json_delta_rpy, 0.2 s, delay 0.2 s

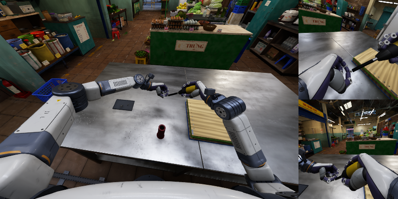R 531 -193 225, 44 61 -66, 90 -29 34, 27, tips 16 24 124, 24 65 125, 6 67 125, -10 43 56, -22 42 51. L 589 -119 122, -47 -62 -63, -81 58 4, 0, tips 18 -41 105, 19 -54 107, 7 -45 65, -10 -42 57, -22 -41 52. Base. Head 0 48. Camera 130 0 602, 67 0 -74, 0 -100 0

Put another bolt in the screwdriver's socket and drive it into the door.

{"right": {"grip": 0.12, "thumb": {"thumb_x": -0.9, "thumb_y": 0.0, "thumb_z": 0.0}}, "left": {"position": {"x": -0.6, "y": -1.0, "z": 1.7}}}
